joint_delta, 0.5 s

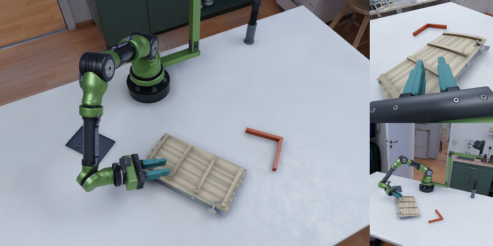R joints 45 56 7 84 12 116 -5, 402 -112 88, 14 96 -26, 99 -14 2, 26. Camera 854 -260 967, -53 26 -81, 45 90 0

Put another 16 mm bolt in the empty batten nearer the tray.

R501344425586338386475502
